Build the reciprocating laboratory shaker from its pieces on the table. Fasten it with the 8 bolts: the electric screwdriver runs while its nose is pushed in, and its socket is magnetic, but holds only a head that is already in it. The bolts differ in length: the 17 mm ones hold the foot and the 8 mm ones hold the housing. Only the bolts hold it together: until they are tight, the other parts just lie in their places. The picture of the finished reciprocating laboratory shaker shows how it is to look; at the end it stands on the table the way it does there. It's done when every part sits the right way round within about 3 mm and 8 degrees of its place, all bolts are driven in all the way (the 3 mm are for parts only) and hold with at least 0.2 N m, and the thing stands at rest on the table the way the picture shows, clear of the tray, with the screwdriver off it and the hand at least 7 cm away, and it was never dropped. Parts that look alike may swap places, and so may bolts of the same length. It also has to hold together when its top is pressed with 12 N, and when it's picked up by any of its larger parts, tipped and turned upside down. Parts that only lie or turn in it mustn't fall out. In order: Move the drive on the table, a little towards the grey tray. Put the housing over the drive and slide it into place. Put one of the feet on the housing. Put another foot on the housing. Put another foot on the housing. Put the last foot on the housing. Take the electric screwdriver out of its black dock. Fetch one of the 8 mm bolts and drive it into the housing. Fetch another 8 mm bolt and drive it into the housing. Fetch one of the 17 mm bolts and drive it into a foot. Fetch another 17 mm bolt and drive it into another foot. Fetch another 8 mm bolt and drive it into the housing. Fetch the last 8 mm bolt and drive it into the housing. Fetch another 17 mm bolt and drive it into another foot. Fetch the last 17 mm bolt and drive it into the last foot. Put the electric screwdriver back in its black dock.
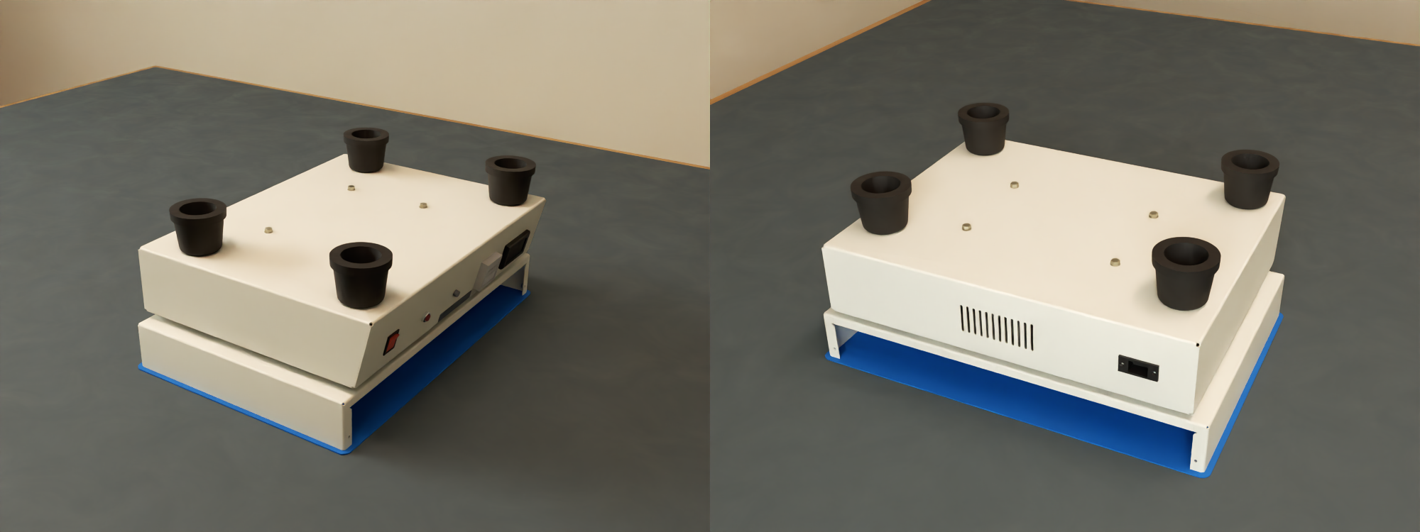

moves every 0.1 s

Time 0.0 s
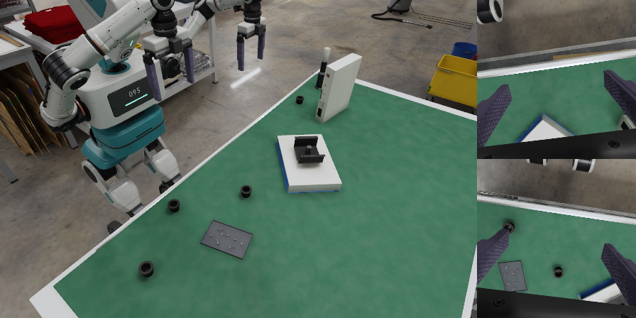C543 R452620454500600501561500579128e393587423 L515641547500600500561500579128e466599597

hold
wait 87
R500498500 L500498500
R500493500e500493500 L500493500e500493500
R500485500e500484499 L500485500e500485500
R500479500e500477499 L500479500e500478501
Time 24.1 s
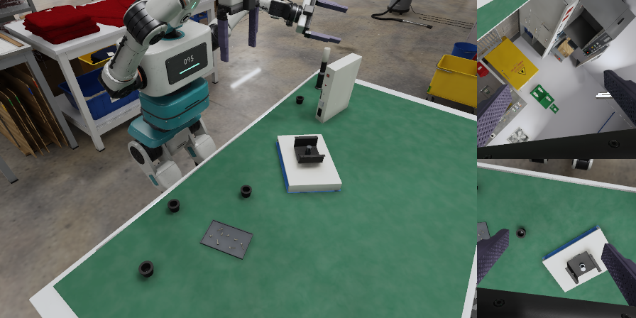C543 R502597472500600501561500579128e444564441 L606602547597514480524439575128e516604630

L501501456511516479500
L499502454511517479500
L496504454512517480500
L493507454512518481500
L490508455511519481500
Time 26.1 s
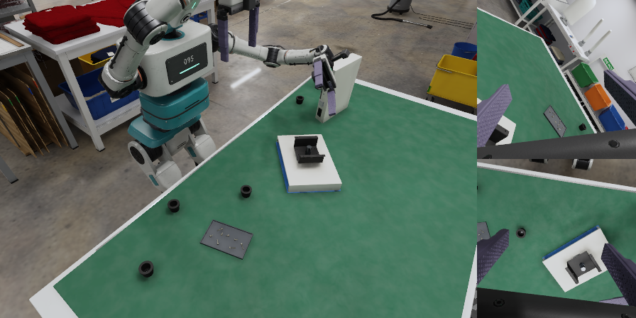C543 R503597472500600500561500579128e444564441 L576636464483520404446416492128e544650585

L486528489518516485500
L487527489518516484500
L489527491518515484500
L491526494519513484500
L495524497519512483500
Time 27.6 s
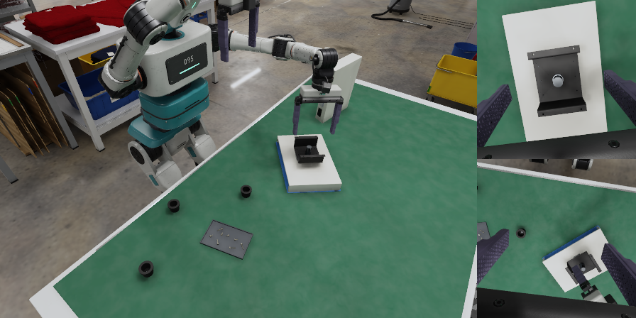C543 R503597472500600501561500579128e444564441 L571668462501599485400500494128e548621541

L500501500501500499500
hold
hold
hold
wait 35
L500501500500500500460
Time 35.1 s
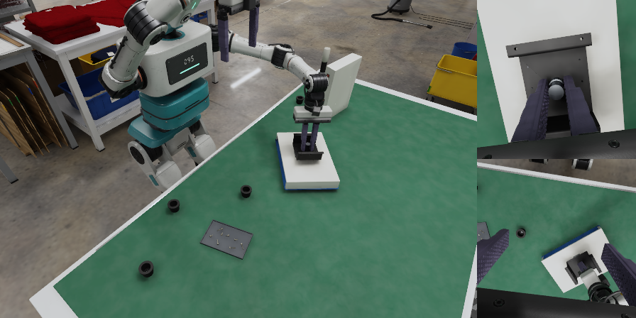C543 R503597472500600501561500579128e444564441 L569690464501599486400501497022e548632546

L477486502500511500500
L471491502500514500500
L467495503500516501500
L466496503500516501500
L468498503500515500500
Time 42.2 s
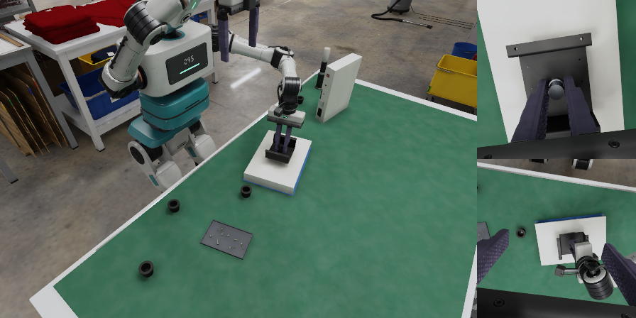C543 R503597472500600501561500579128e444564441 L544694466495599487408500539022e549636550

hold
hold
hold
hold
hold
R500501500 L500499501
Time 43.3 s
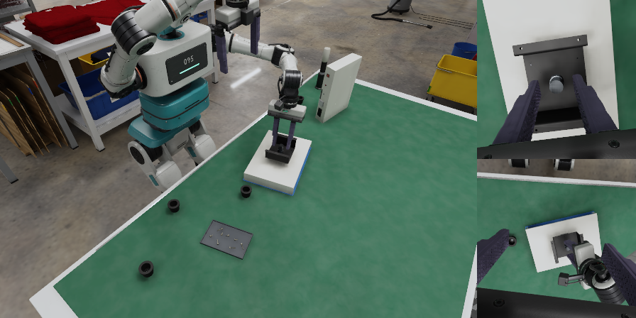C543 R503604468505599516570485570128e438568429 L544686467495599487408501538046e549633550

R508529481521516498500 L511467509503492499540
R510529479520518500500 L517468515505485498540
R512527478520518502500e485529470 L522470522507480497534e503477505
R514524478519518503500 L528473527507476497500e503472510
R515522478518519504500 L531475530507473496500e502466513
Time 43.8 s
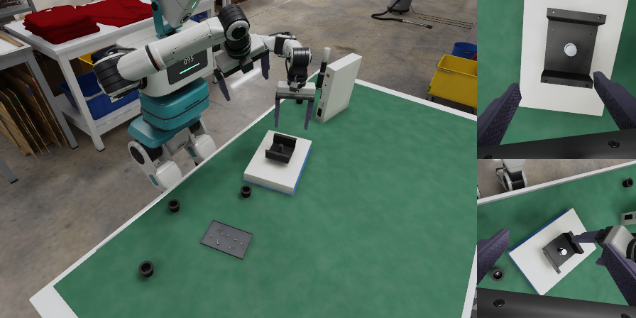C543 R510620457515586549588466533128e429584409 L554669476502600495400502508101e551621553

R515520479518519506500 L532476531507472496500e500464514
R515517478517519508500 L531475531506472495500e499467514
R514513478516520509500 L531475531504472495500e498471515
R513512479515521509500 L531478531503472495500e496474515
R512510480514521510500 L530479531503472494500e495475514
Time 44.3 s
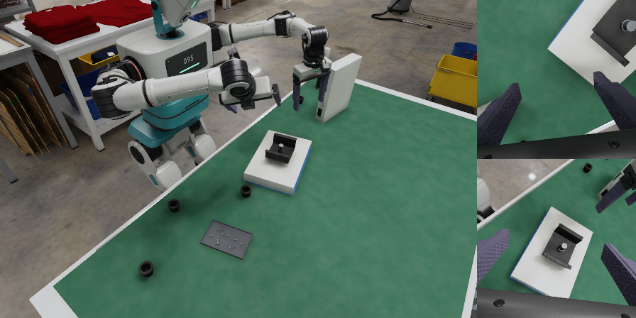C543 R518629445526570566596477487128e427597402 L572656494509599508411512455101e550604561

R510507481513520510500 L529478531502471494500e495478513
R508505484511518509500 L528479532501471494500
R506505487509515508500 L527480532500472494500e495484514
R504503491506511505500 L526481532499472493500
R502501495504507503500 L526481532499472493500
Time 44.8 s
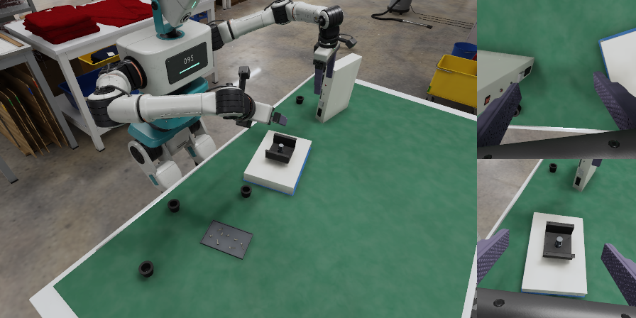C543 R522632436537562569589498454128e423600400 L588644512514598515451520415101e548594569

R501500498 L525483532499472494500e496492511
L524484532498472494500e494488512
L523485533497472493500
R500500500 L523486533496473493500
L522487533496473493500
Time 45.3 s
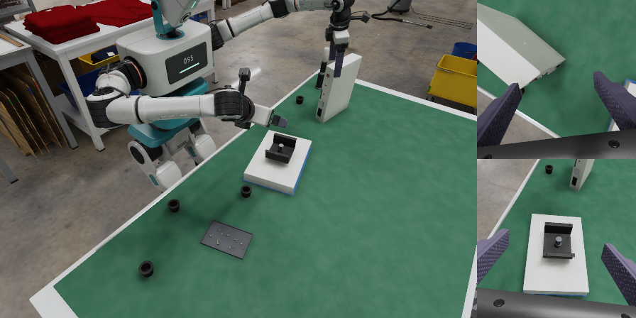C543 R522632436538561569588500452128e423601400 L601636530516597518504517402101e546590576

L521487533496472493500
L520488534495472493500
L519490533495473493500
L516492530495476494500
L512494524496481495500
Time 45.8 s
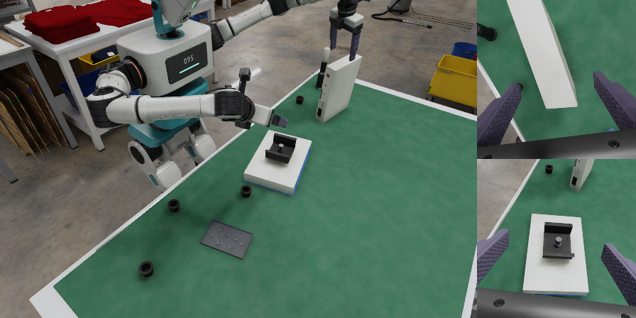C543 R522632436538561569588500452128e423601400 L612630549519597517555504416101e544590582

L509495517497486497500
L506497511498491498500
L502499505
Le498497500
L500500500
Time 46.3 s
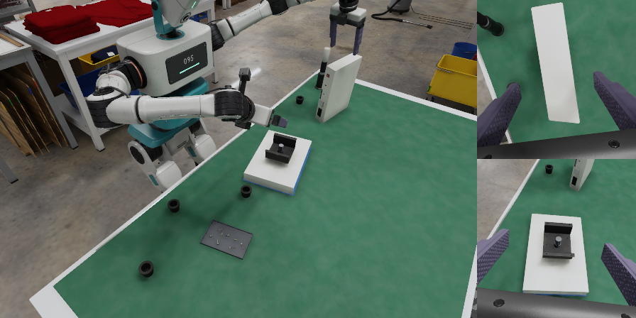C543 R522632436538561569588500452128e423601400 L614628554520597517567500425101e544590584

hold
hold
hold
hold
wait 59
L501502501500500500476
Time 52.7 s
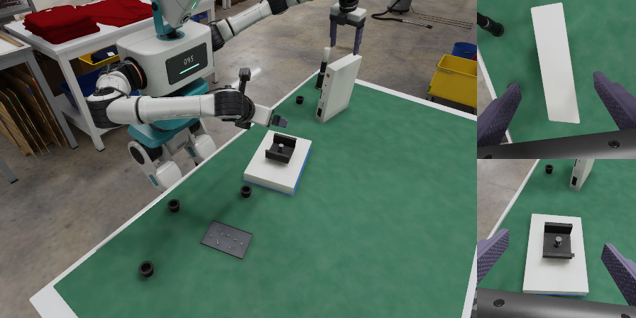C543 R522632436538561569588500452128e423601400 L615628554520597517566500425101e544590584

L503507502
L505513503500499500500
L506518505
L506522505
L504523504
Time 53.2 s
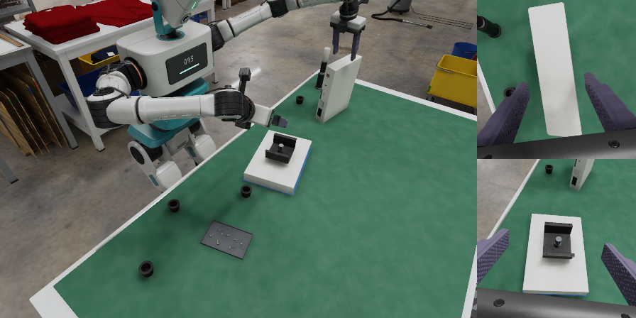C543 R522632436538561569588500452128e423601400 L617636556519597517567500426077e545593585

L503522502
L501518501
L500513500
L500509500
L500505500
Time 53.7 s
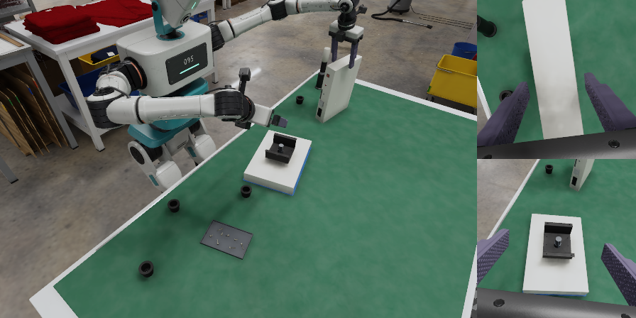C543 R522632436538561569588500452128e423601400 L618645557520596518567500426077e545597588

hold
hold
L500500500500500500460
L500500500500500500460
L500500500500500500460
L500500500500500500460
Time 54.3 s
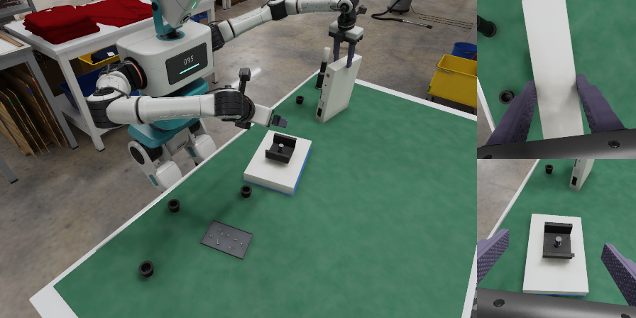C543 R522632436538561569588500452128e423601400 L618646557520596517567500426055e545597589

L500500500500500500490
L500500500500500500490
L500500500500500500490
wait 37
L500497500
L500494500
L500486500
L499479498
L495474493499501499500
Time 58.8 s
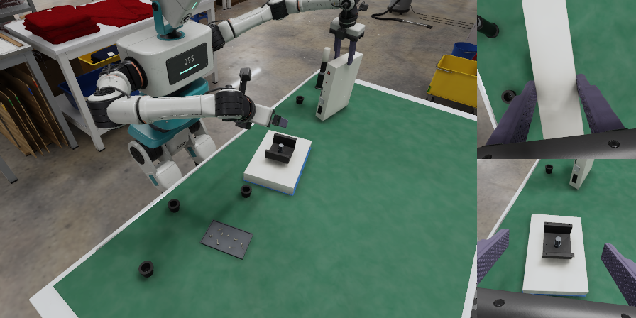C543 R522632436538561569588500452128e423601400 L618641557519596518567500426055e545595587

L492474490499502499500
L488479483499504499500
L484484476498506499500
L480488471498507499500
L477489468498507499500e497492500
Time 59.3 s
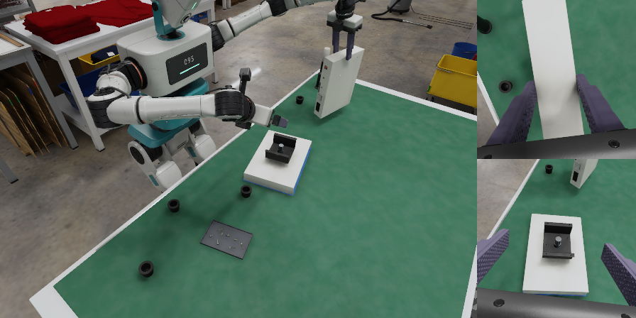C543 R522632436538561569588500452128e423601400 L611632546523596514560497420055e544592586

L476489467498508499500
L475488467497508499500
L474488468497508499500
L474487469498508499500
L473486470498508499500
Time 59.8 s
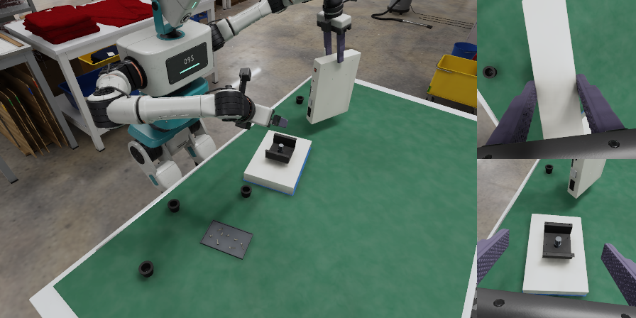C543 R522632436538561569588500452128e423601400 L597627528527596507547493412055e543588584

L473485471497509499500
L472485471497509499500e496490494
L472485472497509499500
L472485472497509499500
L472484473497509500500
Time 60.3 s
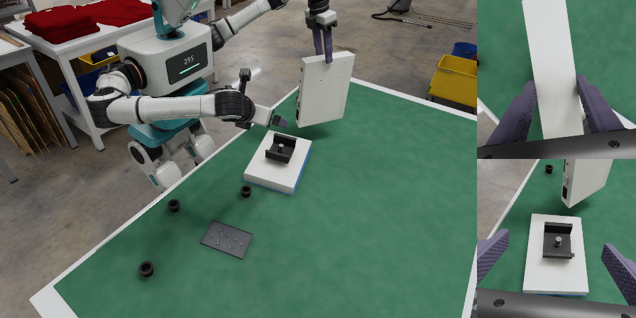C543 R522632436538561569588500452128e423601400 L582620512529596497531488406055e541584580

L472484473497509500500
L471484472497509499500
L471485472496510499500
L471486473496510499500e495491491
L471487472496510499500
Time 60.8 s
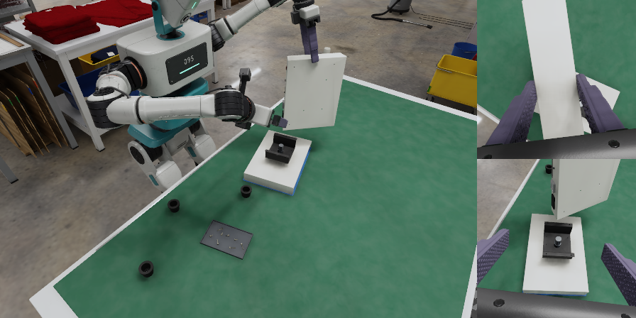C543 R522632436538561569588500452128e423601400 L566613496528595487513483402055e540579574

L470488471496511500500
L469490471495512500500
L470493471495512500500
L471498471495513501500
L473503470495513501500e500500489
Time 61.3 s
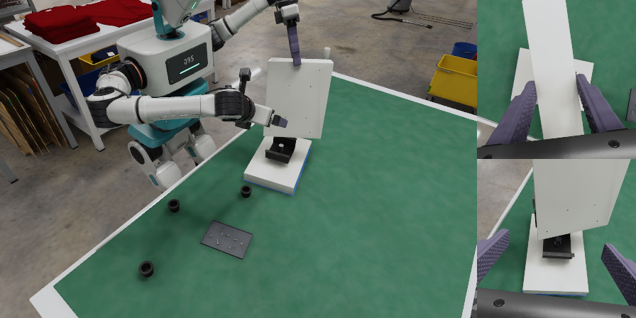C543 R522632436538561569588500452128e423601400 L550610480524594474490476403055e538577566

L476509470495512501500
L479514471495512501500
L483520472495512501500
L487523474496511502500
L491524479497508502500
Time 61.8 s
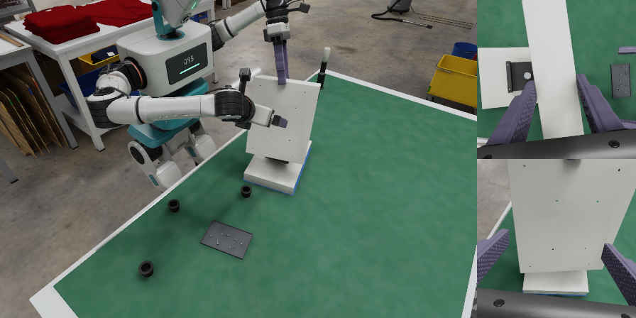C543 R522632436538561569588500452128e423601400 L539620463515592463469469410055e541581560

L493524484497506501500
L496521491497504501500
L498516497
L500510499499501501500
L499506500
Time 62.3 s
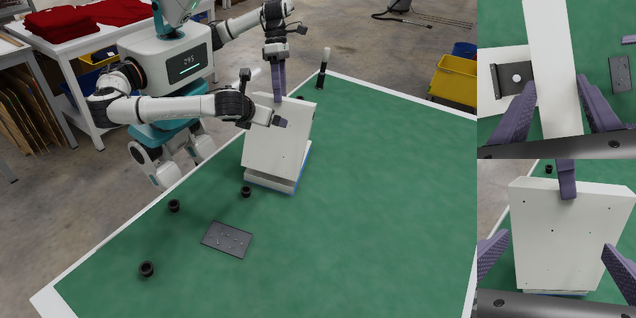C543 R522632436538561569588500452128e423601400 L538632458512591460463467413055e544587558

hold
hold
L500497500498500502500
hold
hold
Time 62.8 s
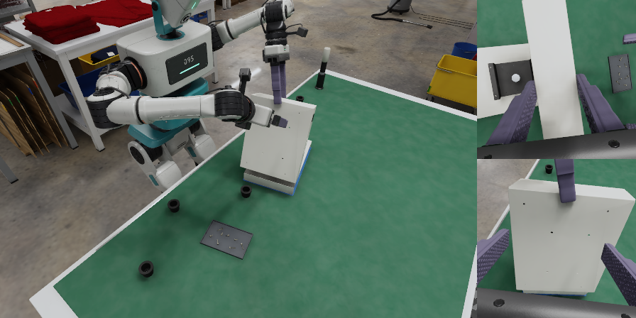C543 R522632436538561569588500452128e423601400 L537633458511591460463466414055e544587558

hold
hold
hold
hold
hold
L499498500498500501500
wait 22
L499497501
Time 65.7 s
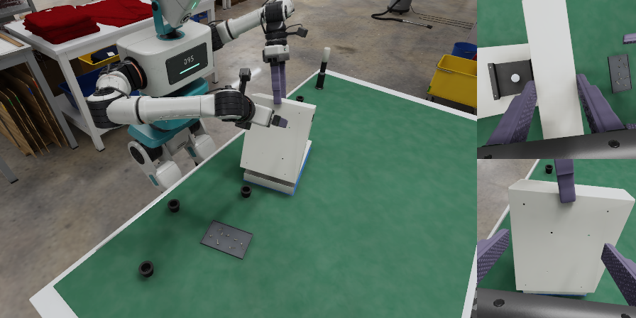C543 R522632436538561569588500452128e423601400 L537633458511591459463466414055e544588558

L500498502e499497503
L500499503498500501500
L501501504497500501500
L501502505496500502500
L501503507496500502500
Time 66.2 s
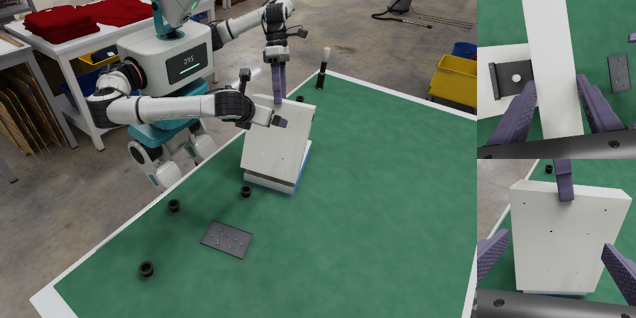C543 R522632436538561570588500452128e423601400 L538634460510590457463463414055e545588562

L502503509496500502500
L503504510496500502500
L504505511495500503500
L505506514492500504500
L506508518491500505500
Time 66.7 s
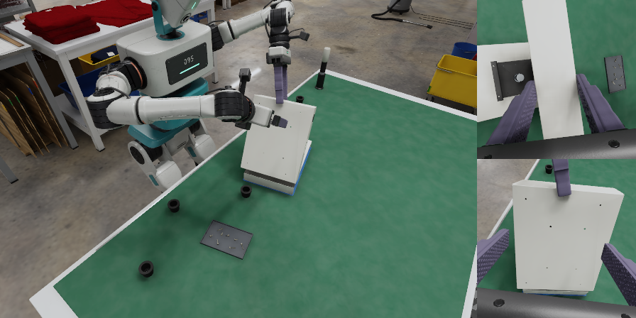C543 R522632436538561570588500452128e423601400 L540638466508586450465455418055e547594574

L508509520490500505500
L509510521489500506500
L510512522488500506500
L509513523488500506500
L509514523487499506500
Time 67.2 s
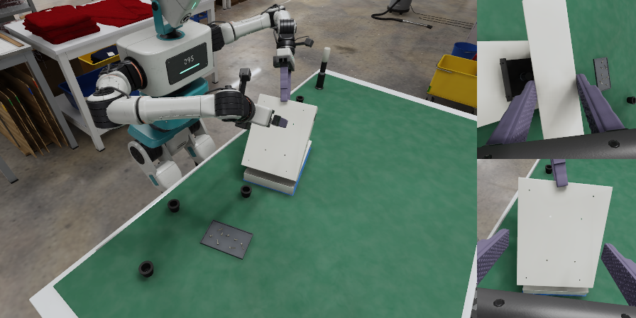C543 R522632436538561570588500452128e423601400 L546647479499573432470435430055e545609597

L508516522487499506500
L508517521487500506500
L507519520488500506500
L507520519488500506500
L507522518488500506500
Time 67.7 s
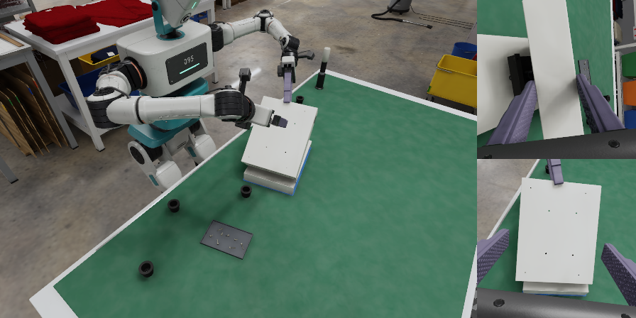C543 R522632436538561570588500452128e423601400 L550658491492554416478417449055e533620618

L507523517489499506500
L507523516489499505500
L507523514490499505500
L506523513491499505500
L504523511491500504500
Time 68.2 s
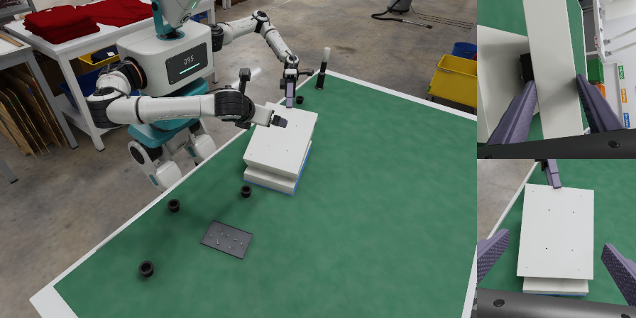C543 R522632436538561569588500452128e423601400 L554671499488532406488405470055e527623624

L503521509492500504500
L501519507494500503500
L501517506495500503500
L502515505496500502500
L501513503496501502500
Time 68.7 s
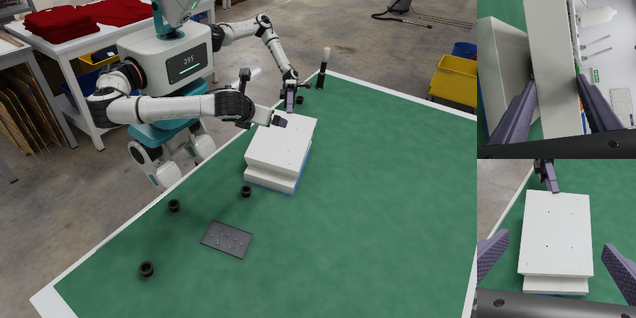C543 R522632436538561569588500452128e423601400 L556680502487518402493402483055e530627621

L500512503497501502500
L500511503498500502500
L500511503499500502500
L501510503500500502500
L501509502500500502500
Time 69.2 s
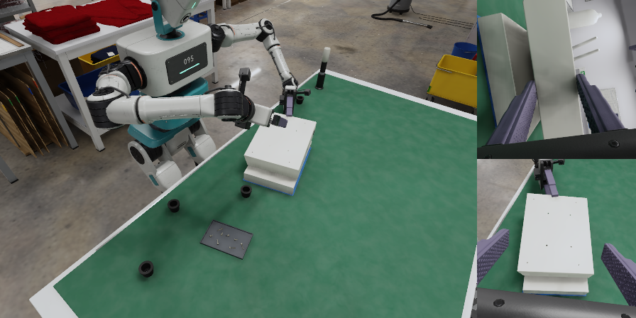C543 R522632436538561569588500452128e423601400 L556685503486508401496400492055e533631617

L500508501e504499496
L500505501502500501500
L500504501
hold
hold
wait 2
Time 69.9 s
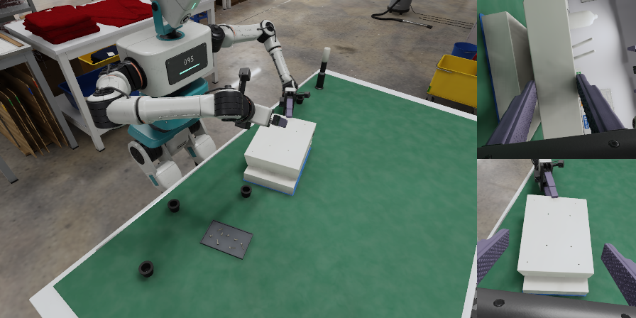C543 R522632436538561569588500452128e423601400 L556687504486506401498400495055e534631615

L500504500504501499514
L500504500504501499508
hold
hold
hold
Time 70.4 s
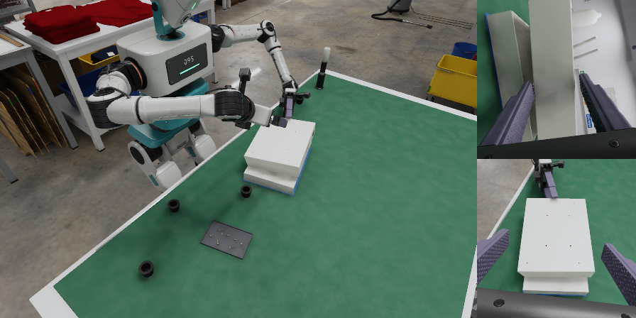C543 R522632436538561569588500452128e423601400 L556689504486508401497400492063e534631615

L500497500
L500497500501500500511
L500498500500500500500
hold
hold
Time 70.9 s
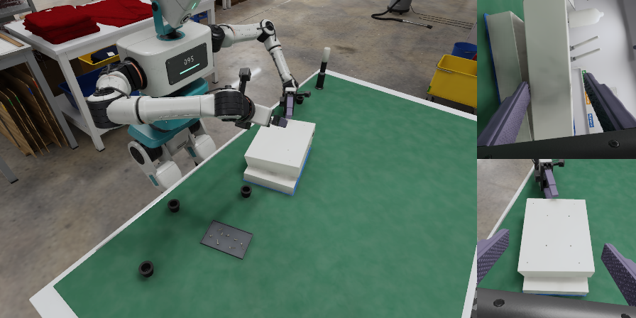C543 R522632436538561569588500452128e423601400 L556688504486509401497400491074e534631616

L499499500500500500514
hold
L500500500
hold
L500500500500500500514
hold
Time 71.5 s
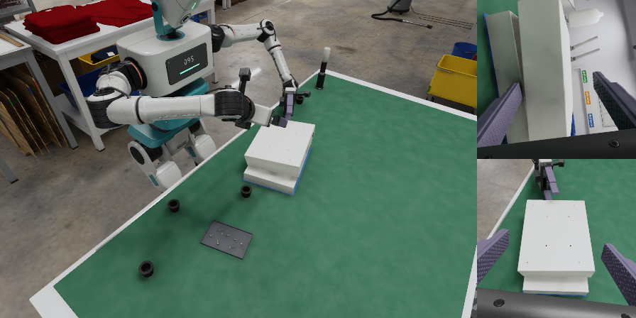C543 R522632436538561569588500452128e423601400 L556688504486509401497400491103e534631616

L500500500
hold
L500500500500500500509
hold
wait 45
R500501500500500500460
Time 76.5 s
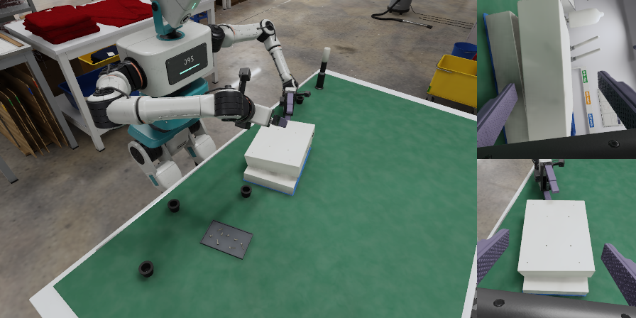C543 R522632436538561569588500452128e423601400 L556688504486509401497400491112e534631616

R500505500500500500460 L501500502
R501510501500498499460 L502500505
R502519502500496498500 L504500510
R503528502500495498460 L506501514
R503536502500495497470 L507501516500501498500
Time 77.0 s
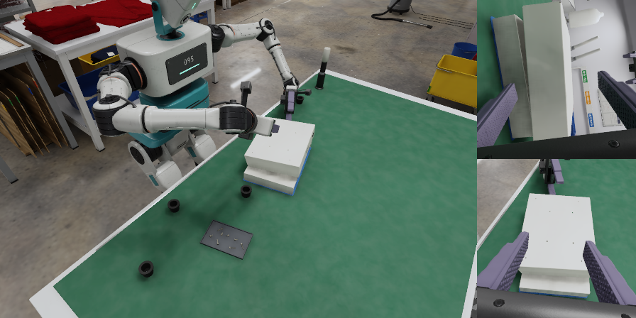C543 R523642437535560572591497458066e425606399 L558688509486510401496400491112e533630617

R504541503500495496500e507520499 L506500515500503494460
R504544503501495497500 L503499510499505489460
R504545503502496497500 L499499504499507483460e502498497
R504545503503497498500 L497499499499509478500
R504545503504499499500 L495500496499511474473
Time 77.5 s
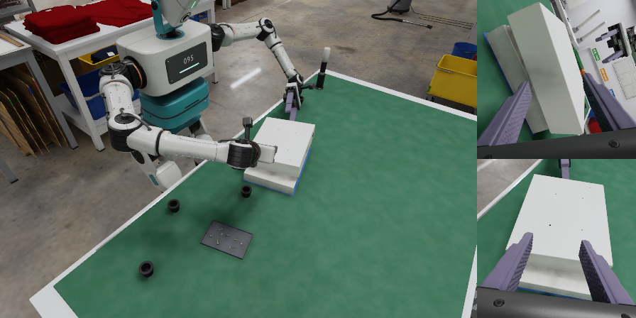C543 R525667438532555577593494465064e430618399 L558687512477514404465406495072e533629617

R504545503505500500500 L496501496499512472500
R504543503505501500500 L498500497499512472500
R504539503505502501500 L499500497499512472500
R504534501505503501500 L500501498498512472500
R503525501504502501500 L501502499498512472500
